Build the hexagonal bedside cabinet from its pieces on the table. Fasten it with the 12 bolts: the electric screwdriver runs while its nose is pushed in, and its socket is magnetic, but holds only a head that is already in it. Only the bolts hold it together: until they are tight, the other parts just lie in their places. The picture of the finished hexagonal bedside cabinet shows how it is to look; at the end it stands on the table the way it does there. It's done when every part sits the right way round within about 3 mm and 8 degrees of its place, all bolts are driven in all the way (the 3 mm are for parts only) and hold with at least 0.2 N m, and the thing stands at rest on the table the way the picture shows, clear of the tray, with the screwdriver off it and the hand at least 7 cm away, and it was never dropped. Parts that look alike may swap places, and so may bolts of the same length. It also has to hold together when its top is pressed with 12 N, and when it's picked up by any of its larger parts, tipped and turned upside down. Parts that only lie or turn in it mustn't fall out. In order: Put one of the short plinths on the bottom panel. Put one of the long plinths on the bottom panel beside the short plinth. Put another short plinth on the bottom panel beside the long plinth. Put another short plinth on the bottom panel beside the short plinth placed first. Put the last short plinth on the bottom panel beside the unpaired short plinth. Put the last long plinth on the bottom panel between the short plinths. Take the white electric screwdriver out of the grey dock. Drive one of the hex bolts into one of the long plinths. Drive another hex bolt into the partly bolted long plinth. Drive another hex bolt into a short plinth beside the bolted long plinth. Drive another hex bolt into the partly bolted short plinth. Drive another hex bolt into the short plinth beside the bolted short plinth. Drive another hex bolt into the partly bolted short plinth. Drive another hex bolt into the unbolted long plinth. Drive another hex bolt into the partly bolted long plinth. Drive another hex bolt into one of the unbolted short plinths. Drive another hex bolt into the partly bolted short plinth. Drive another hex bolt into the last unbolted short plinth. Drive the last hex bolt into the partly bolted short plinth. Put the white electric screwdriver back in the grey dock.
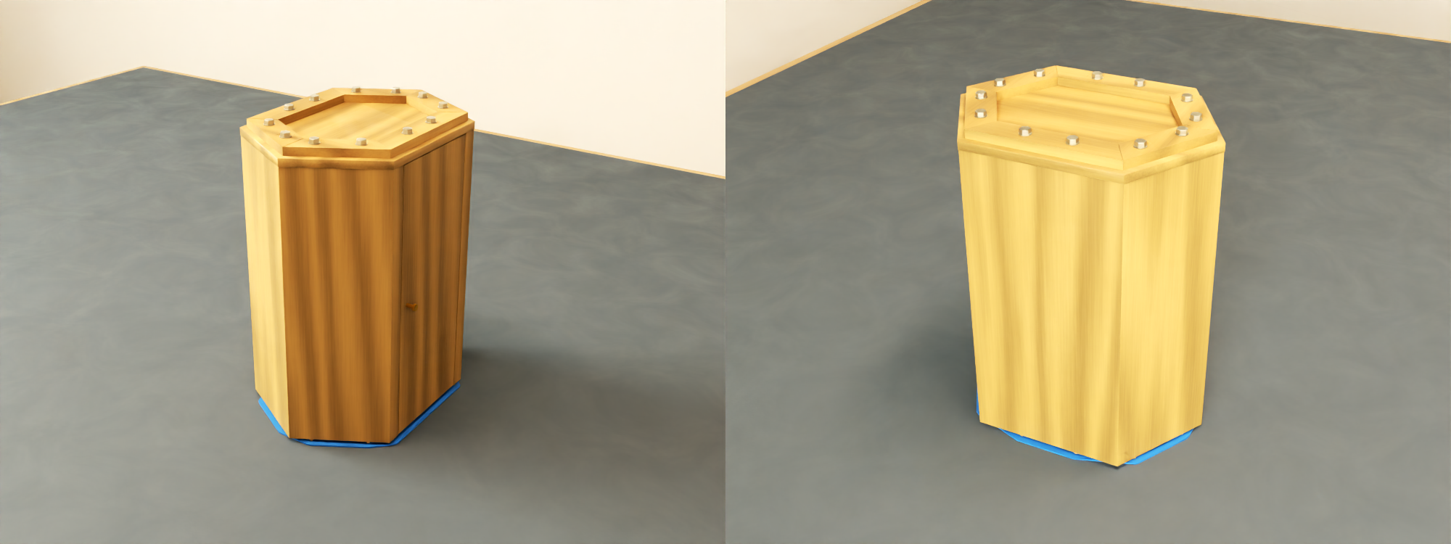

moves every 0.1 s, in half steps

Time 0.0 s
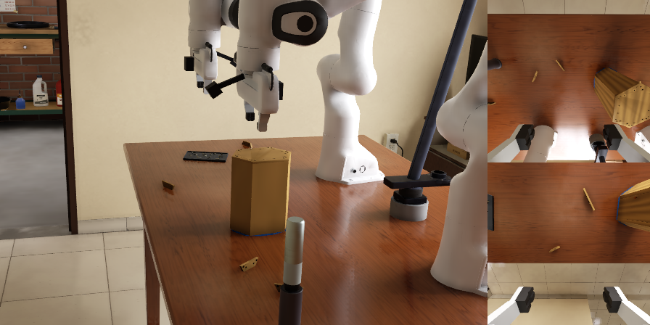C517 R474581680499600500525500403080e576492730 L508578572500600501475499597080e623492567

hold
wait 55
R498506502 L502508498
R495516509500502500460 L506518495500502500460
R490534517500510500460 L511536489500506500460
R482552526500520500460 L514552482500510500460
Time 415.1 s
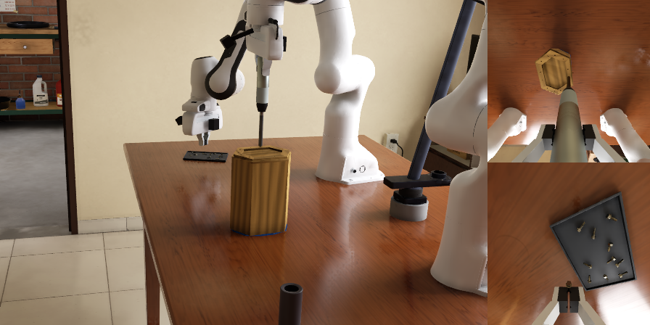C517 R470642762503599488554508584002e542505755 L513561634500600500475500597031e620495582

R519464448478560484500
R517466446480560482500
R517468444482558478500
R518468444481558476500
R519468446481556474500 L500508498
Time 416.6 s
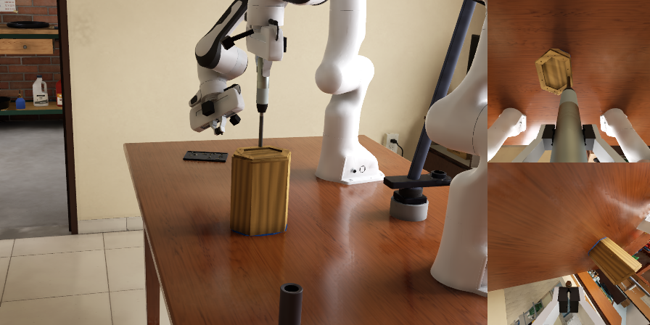C517 R485620718517573434571445457002e557496739 L513561634500600500475500597031e621495582

R520476442487542451500 L500508500
R520478442489540451500
R518480440489538451500 L500508498
R518480440489536449500
R520480442489534447500
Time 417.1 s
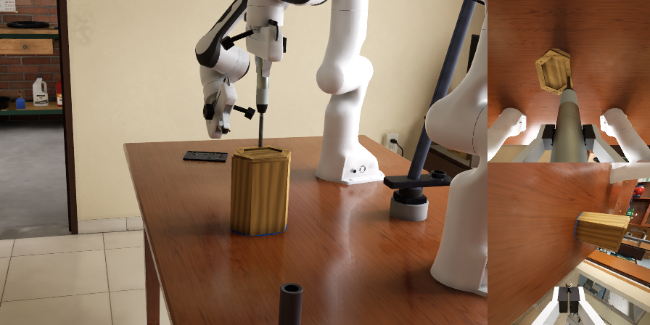C517 R490615702520557421520418446002e558495736 L513561634500600500474500597031e620495582

R520480444490532445500 L500508500
R520482442490530443500
R522484441490528443500
R522482441490526443500
R520482444492524440500
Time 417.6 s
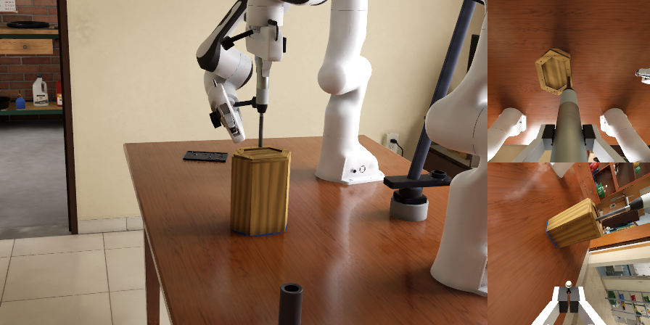C517 R496610687523539411461420455002e558495734 L513561634500600500475500597031e620495582

R520482442492522440500
R520482442492520439500
R520484442492516439500
R520484444492514439500
R519482446492512439500
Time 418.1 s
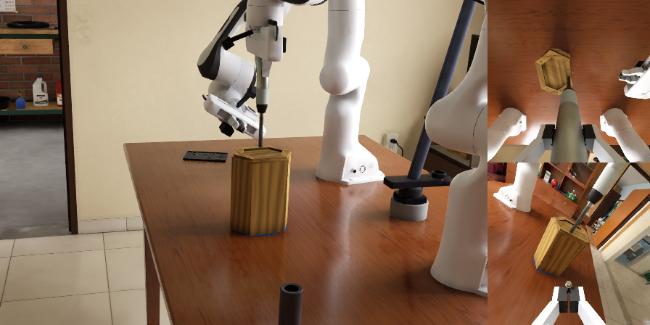C517 R501606673525521405420449468002e555496734 L513561634500600500475500597031e620495582

R517482446492510437500
R517484444492506437500e471510511
R518486442494504444500
R518488444496502458500
R515494452497502474500
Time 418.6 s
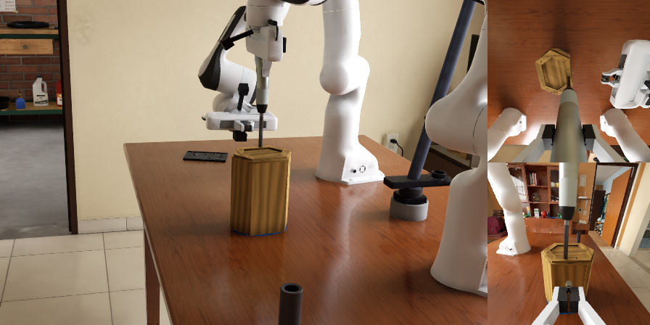C517 R506601656525502403403498475002e549498734 L513561634500600500475500597031e620495582

R511500467
R506502481
hold
hold
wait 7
L500504500
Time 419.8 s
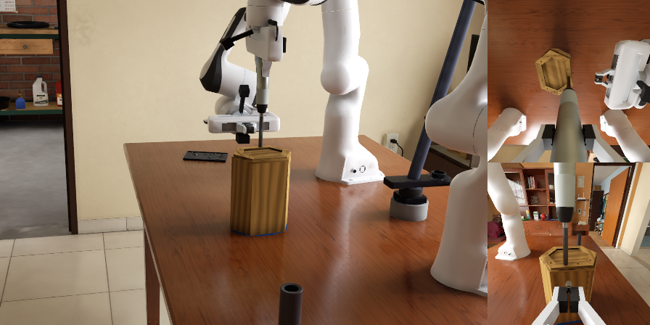C517 R507601653525501403403499475002e548499733 L513561634500600500475500597031e620495582

L500496500
L500482500
L500470500
L496458504
L493456511
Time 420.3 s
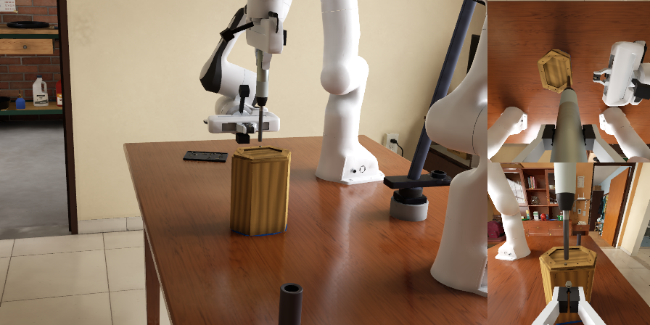C517 R507601653525501403403500475002e548499733 L513556634499600500475500597031e621495582

L490468521
L487482531e458498478
L486486540e459502490
L485486548
L483490550
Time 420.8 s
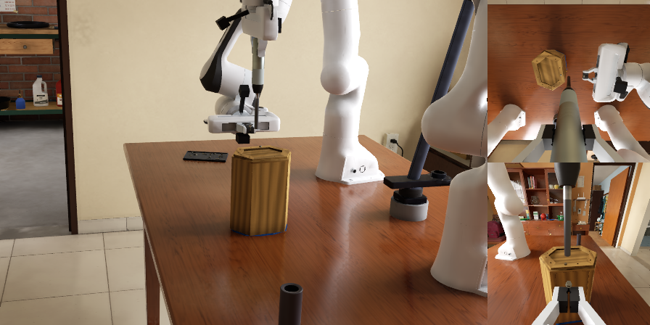C517 R507601653525501403403500475002e548498733 L509550643500600500475500597031e613496582

L488500541
L492502523
L497500510
hold
hold
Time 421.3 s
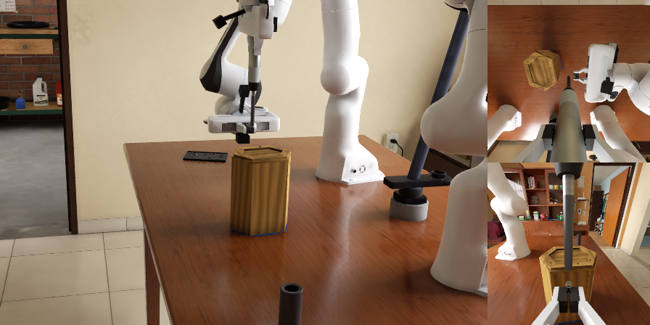C517 R507601653525501403403500475002e548499733 L508550649500600500475500597031e612499591

hold
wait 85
R500500498
R501502494504500502500
R503502490508500503500
R505502487515500505500
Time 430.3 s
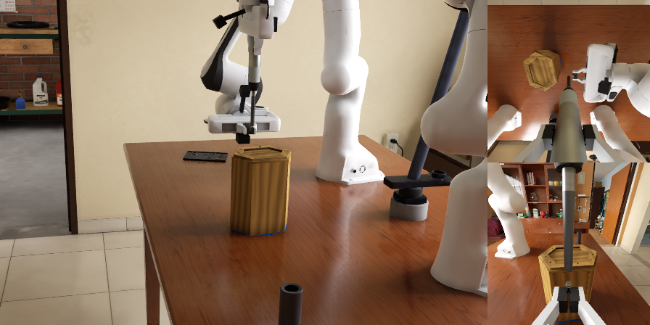C517 R507602652525504403403499475002e550498732 L508550649500600500475500597031e613499591

R505502485517500504500
R505500485515500505500
R503498490510500503500
R501494494506500501500
R502492496
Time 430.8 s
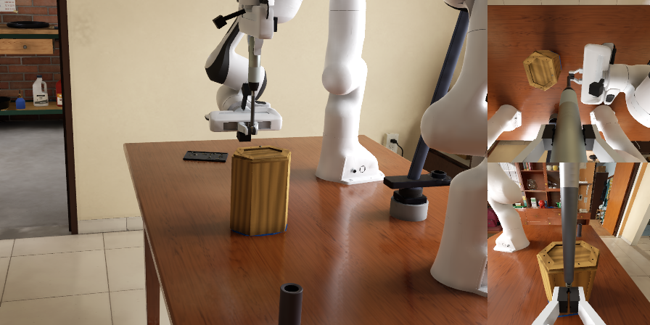C517 R508601649524515404403499475002e557496727 L508550649500600500475500597031e613499591

R502490498
R502492498
R500492500
R500492500
R500492500496500498500
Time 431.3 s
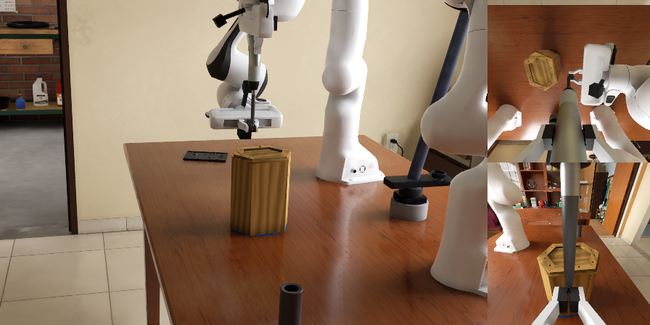C517 R508600649524515404403499475002e560495726 L508550649500600500475500597031e612499591

R500492498492500497500
R498492498490500497500
R500492498492500499500
hold
R500498500
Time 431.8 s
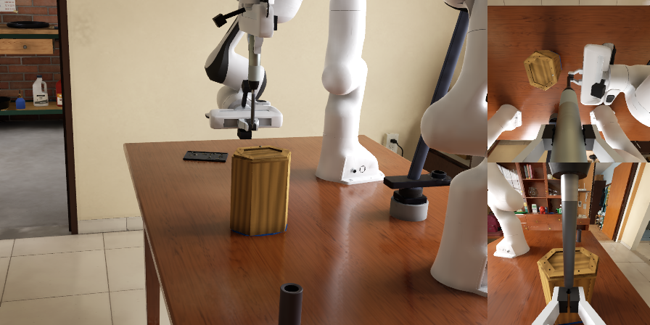C517 R508599648524510403403499475002e558496727 L508549649500600499475500597031e612499591

R500502500500498500507
R500504500
hold
hold
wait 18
R500500500500500500515
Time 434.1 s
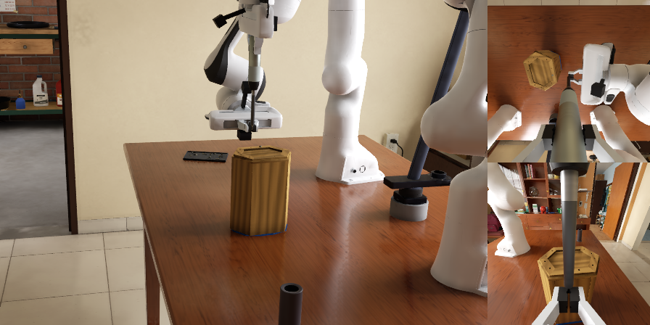C517 R508599648525510404403499475002e556496728 L508550649500600499475500597031e613499591

R500500500500500500507
hold
R500500500500500500497
hold
R500500500500500500497 L500498500
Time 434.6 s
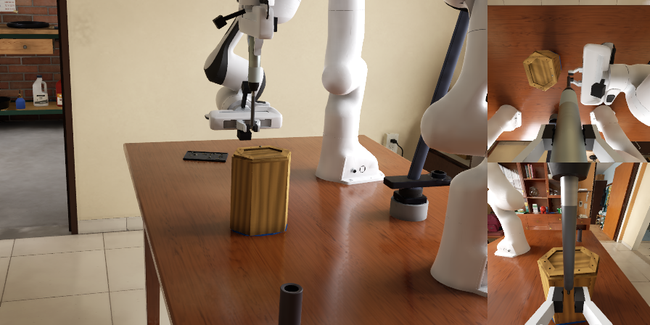C517 R508599648525510404403499475014e556496728 L508550649500600500475500597031e613499591

R500500500500500500497
hold
R500500500500500500495
hold
hold
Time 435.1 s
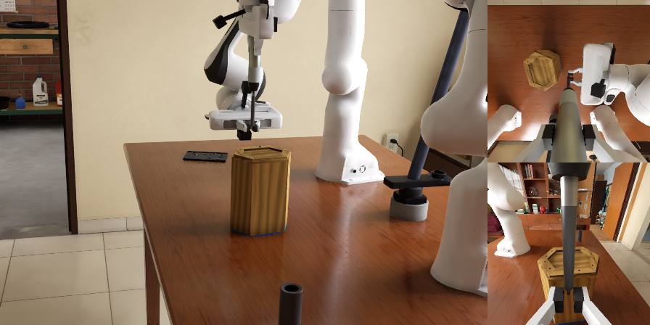C517 R508599648525509404403499475009e556496728 L508550649500600500475500597031e613499591

R500500500500500500495
R500500502
R497500508
R494500519500500500514
R488502537500500504500 L501500490
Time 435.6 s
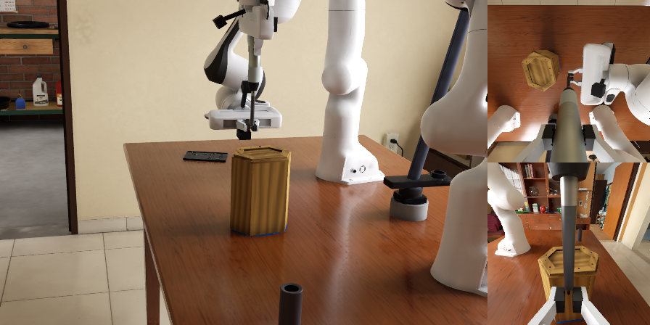C517 R508599650525510404403499474008e557496728 L508550650499600501475499597031e613499590

R482506558503500512500 L502504476
R476512579511498527500 L499510452
R475520587516492543497 L501516446e491480433
R471528593521488552500 L495518434
R470532598523486554500 L496518440
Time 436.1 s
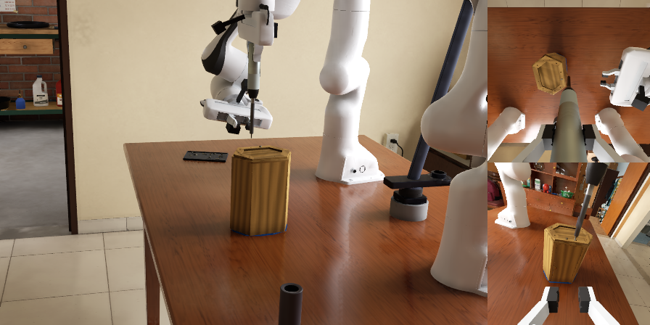C517 R502603670524527407408475469019e561494729 L507554638499600500475500597031e611495577

R470530601523484554497 L500514458
R472528603525480552500 L497506472502502500500
R470528603525476550497 L501498494
R470528601527474550500
R470532601527472548497
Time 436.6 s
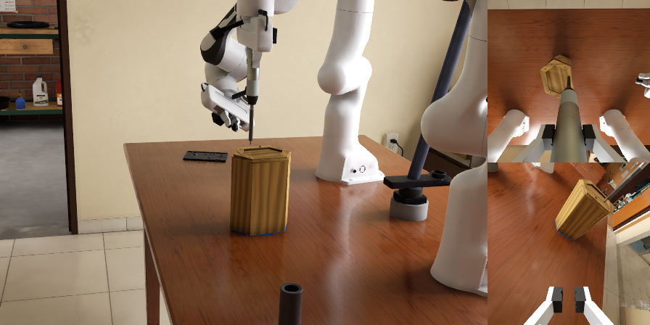C517 R495610694521554418432448448013e564494731 L507556631499600500475500597031e603495560

R472534601527470546500
R470538601528466543500 L500498500
R468536602528464543500
R468538598528462539500
R470540600530462537500
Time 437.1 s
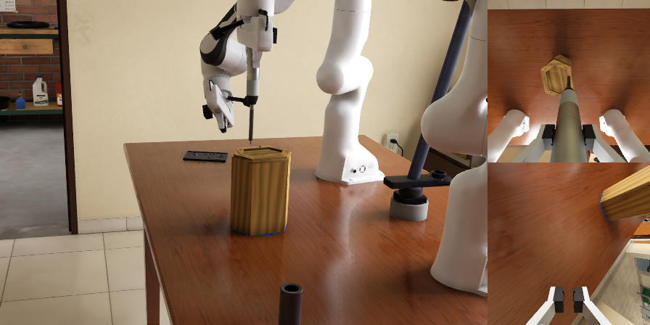C517 R487619721515578440475444421010e561494736 L507556631499600500475500597031e603495560

R471542595532460535500
R471542595531458533500
R471544593531456529500
R469544596533454525500e466516544
R469550596534454523500
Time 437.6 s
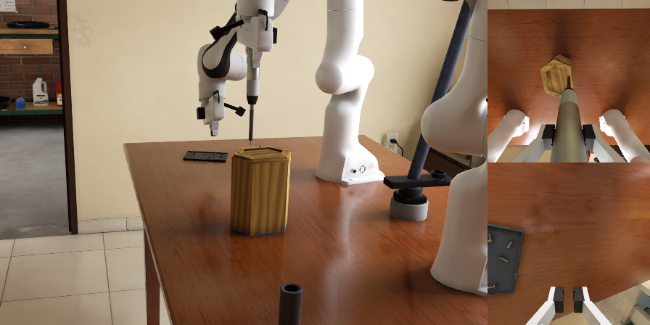C517 R479631749508595471527470409010e553497744 L507556631499600500475500597031e603495560

R469556592534454521500
R474562579532454517500
R478566562529458513500
R486566538521472510500
R490558519513484507500
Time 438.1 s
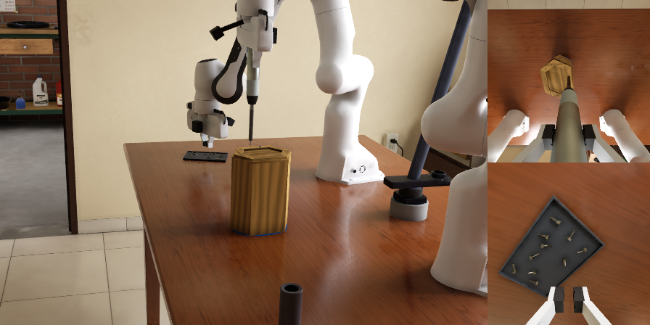C517 R473645767501600496561496421010e540506755 L507556631499600500475500597031e603495560

R495542507
R498528500
R498514500
R500506500
hold
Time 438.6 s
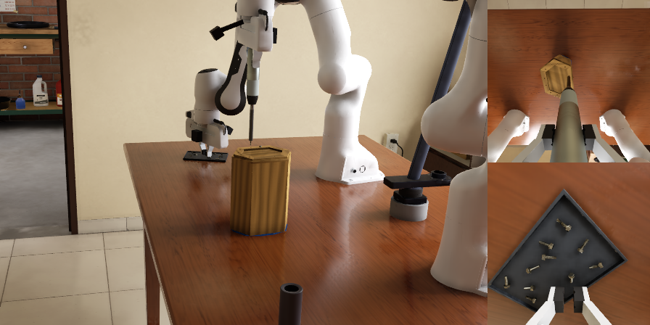C517 R472654769499600500564500423010e535510757 L507556631499600500475500597031e603495560

hold
hold
hold
hold
hold
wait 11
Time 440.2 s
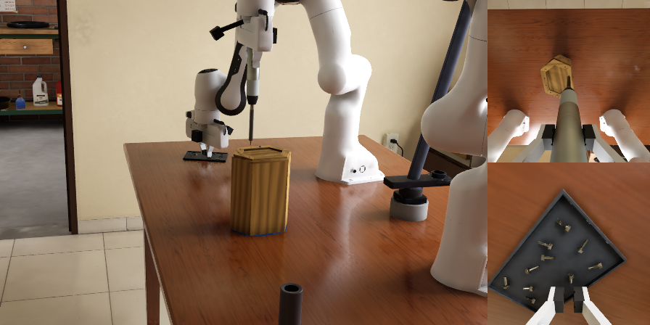C517 R472654768499600500564500423010e535510757 L507556631499600500475500597031e603495560

hold
hold
hold
hold
hold
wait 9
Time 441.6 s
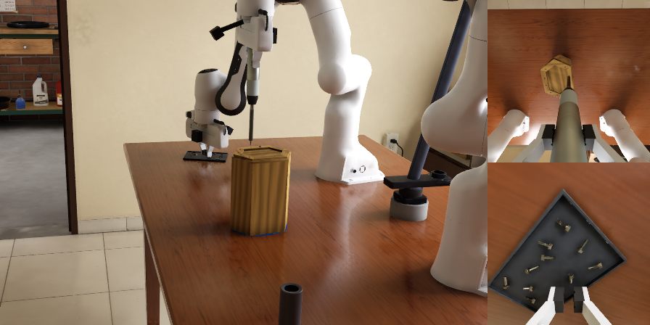C517 R472654768499600500564500423010e535510757 L507556631499600500475500597031e603495560

hold
hold
hold
hold
hold
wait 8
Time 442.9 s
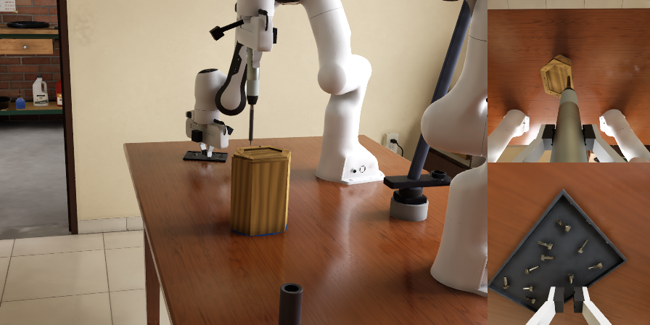C517 R472654768499600500564500423010e535510757 L507556631499600500475500597031e603495560

hold
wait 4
R502500498
R505502493500498500500
R507502489500496500500
R509504487500496500500
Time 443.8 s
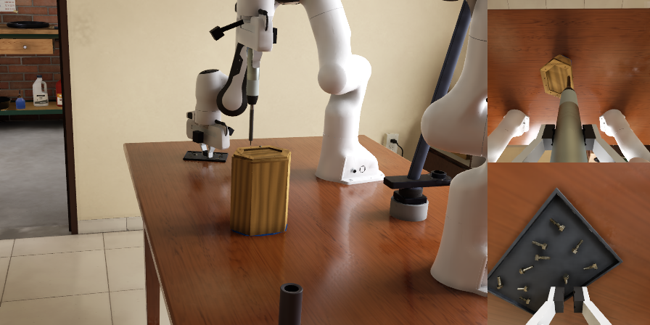C517 R473654767499600500565501424010e535510756 L507556631499600500475500597031e603495560

R509504489500496500500
R506506495
R502506500
R498506500
hold
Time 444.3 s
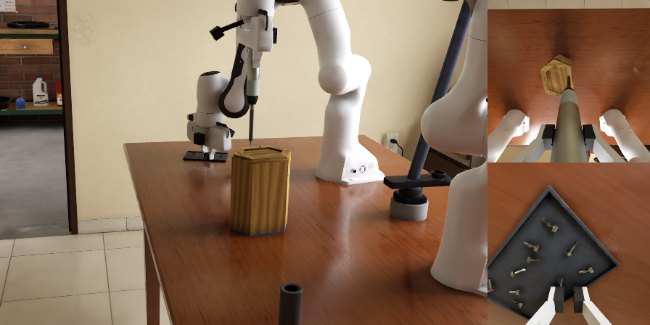C517 R473655766499600500566500425010e534510756 L507556631499600500475500597031e603495560

R500500502
R504498504
R507500505
R509500505
hold
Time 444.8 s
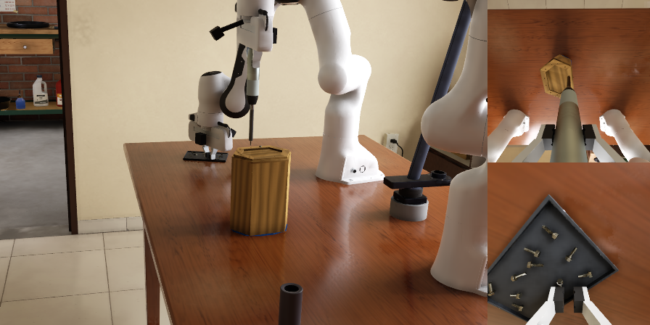C517 R475655767499600500567500425010e534510757 L507556631499600500475500597031e603495560

R502496502
R500494500
R496492500
R492492505
R491492507
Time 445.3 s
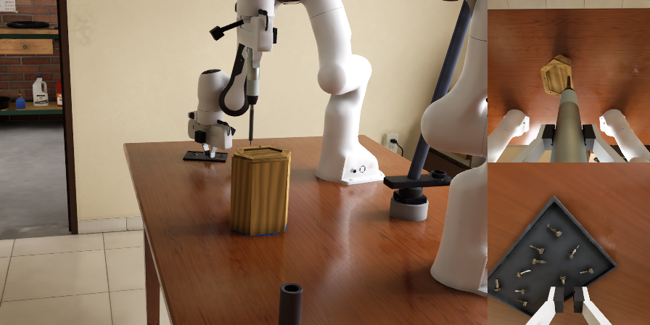C517 R474654768499600500566500425010e535509757 L507556631499600500475500597031e603495560

R491494509
R493498507
hold
hold
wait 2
R500498500
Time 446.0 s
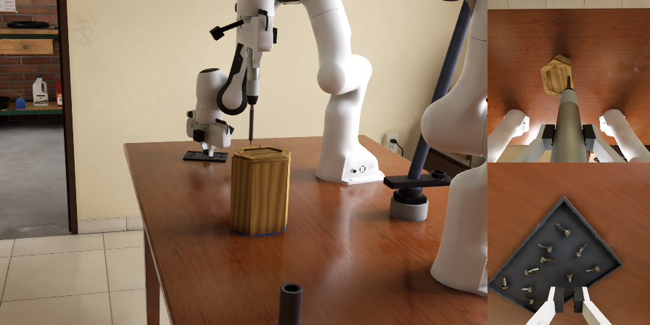C517 R473653769499600500566500425010e536509757 L507556631499600500475500597031e603495560

hold
hold
hold
hold
hold
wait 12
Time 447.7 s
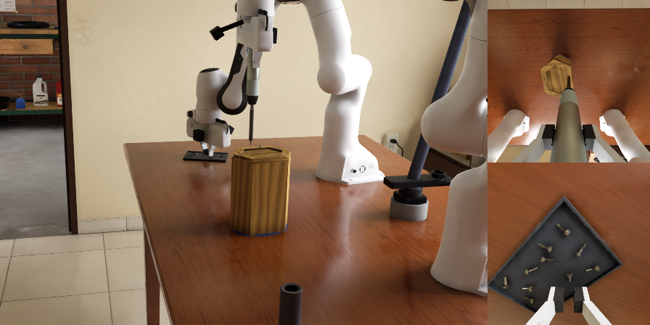C517 R473653769499600500566500425010e536509757 L507556631499600500475500597031e603495560

hold
hold
hold
hold
hold
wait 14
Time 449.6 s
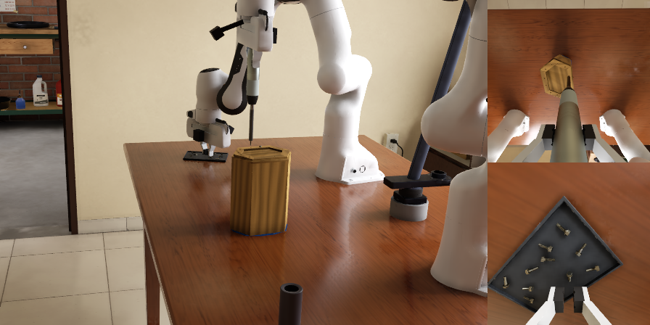C517 R473653769499600500566500425010e536509757 L507556631499600500475500597031e603495560

hold
hold
hold
hold
hold
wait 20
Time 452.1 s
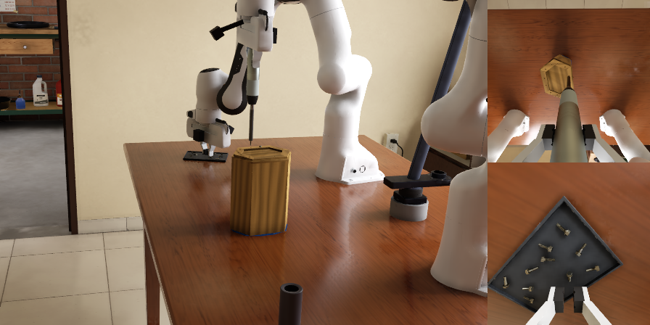C517 R473653769499600500566500425010e536509757 L507556631499600500475500597031e603495560

hold
hold
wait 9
R500504500
R500510500 L500502502
R500514498500498500500 L500504504
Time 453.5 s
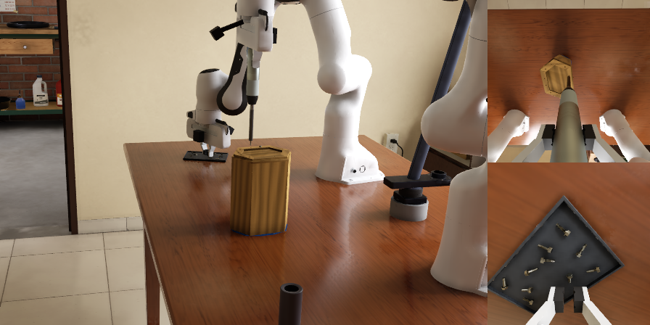C517 R473654769499600500566500425010e535510757 L507556631499600500475500597031e603495561

R498512498 L502506504
R498508498 L502506500
R498506500 L500508498
L498508498
L500508500
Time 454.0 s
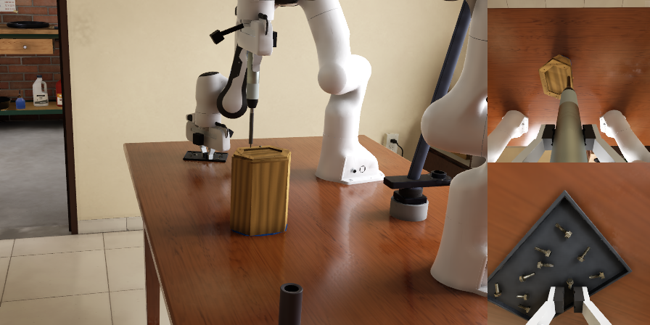C517 R473656769499600500567500426010e533511758 L507558632499600500475500597031e604495561

hold
hold
L500498498
hold
hold
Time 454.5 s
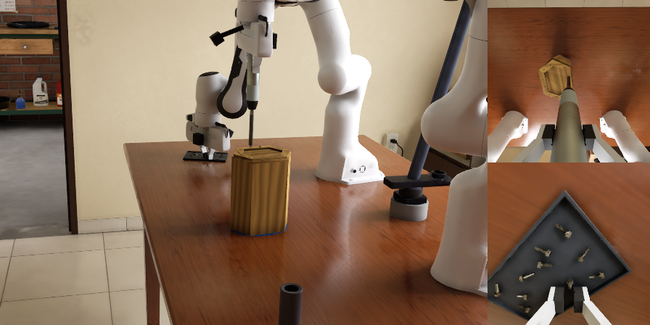C517 R473656769499600500567500426010e533511758 L507559632499600500475500597031e603495561

hold
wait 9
R500502502 L500500500
L502504502
L502508502
L502510502
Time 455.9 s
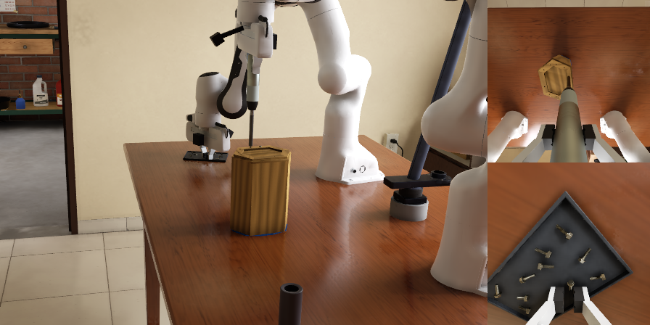C517 R473656769499600500567500426010e533512758 L507559632499600500475500597031e604495561

R500500500500500500497 L500512500
L500510500
L502510500
R500500500500500500497
hold
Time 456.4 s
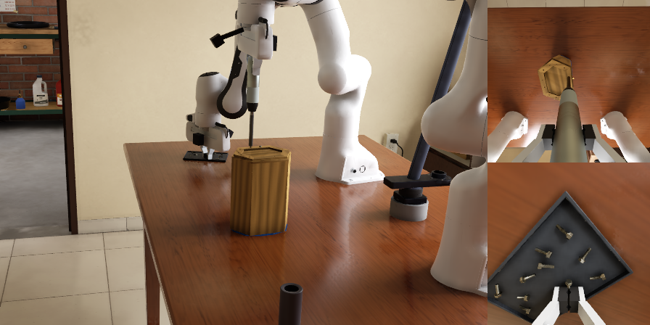C517 R473656769499600500567500426002e533512758 L507560632499600499475500597031e604495562

hold
hold
hold
R500500500500500500507
hold
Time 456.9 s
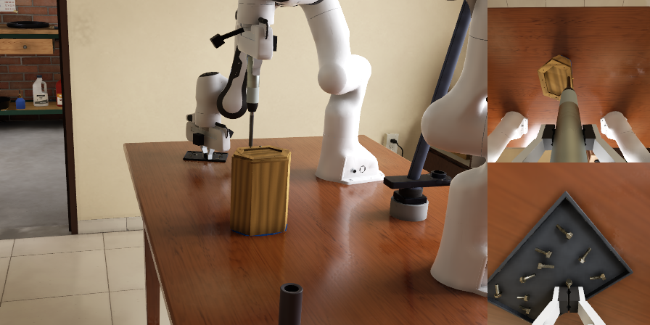C517 R473656769499600500567500426002e533512758 L507560632499600500475500597031e604495562

hold
hold
R502496500
R504486500
R504472496498502500500 L500508498
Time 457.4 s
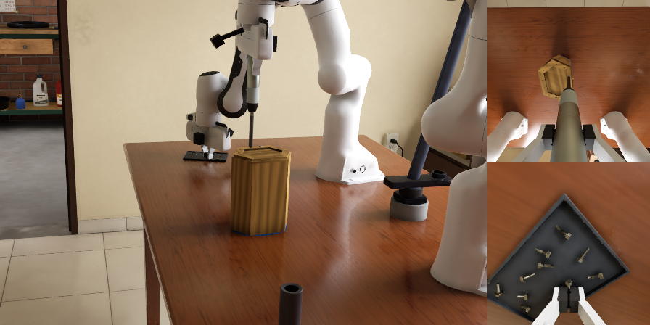C517 R473656769499600500567500426002e534511758 L507560632499600500475500597031e604495562

R501454490496506498500
R506442477489516495500
R512436457477530490500 L502508500
R520438436468542485500
R526442417464550481500
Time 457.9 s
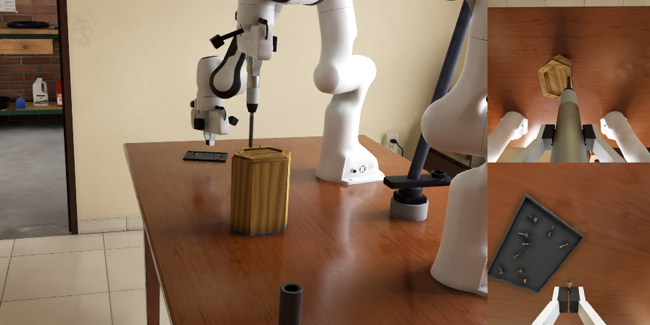C517 R476641760503599485550485414002e546502753 L507561632499600500475500597031e604495562

R529446407463550476500
R530448399463550472500 L502508500
R530450395463548468500
R530452395464546465500 L500508500
R530456397466546461500
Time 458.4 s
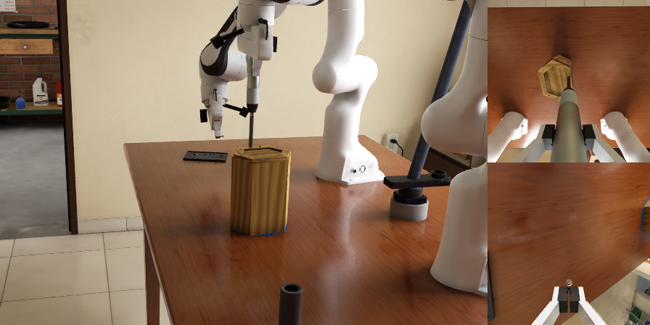C517 R484628734512587452500451413002e556496741 L507561632499600500475500597031e604495562

R530456395466544459500 L500508500
R530458395465540455500
R530460395467536453500 L502508500
R530462397467534449500
R530462395469532447500 L500508498
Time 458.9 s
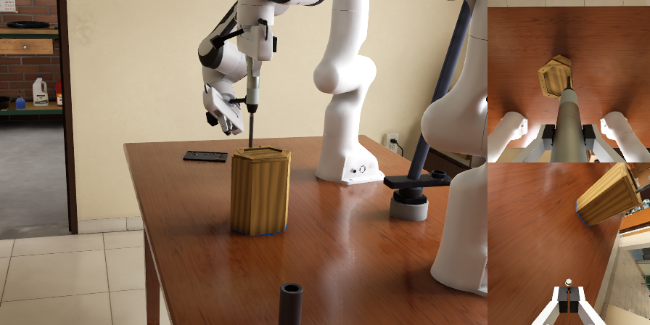C517 R491617707520562424448441438002e559495736 L507561632499600500475500597031e604495562

R530460395468528445500 L500508500
R530460395470524445500
R530462395470522443500
R529466393470518441500 L502508500
R530470395472514439500
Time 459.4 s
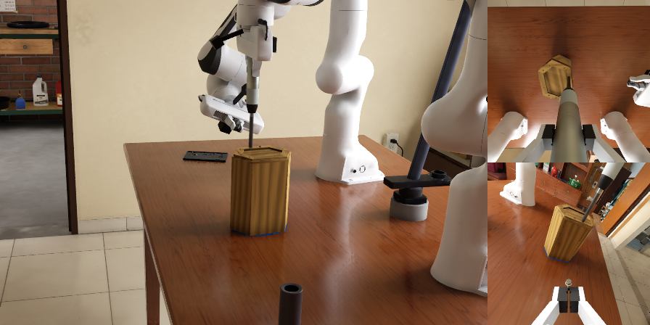C517 R498608681524532408415462464002e557496734 L507561632499600500475500597031e604495562

R528472395472510439500e452516523
R526476403475506446500
R522482419482504462500 L502508500
R518490440490502479500
R512496461
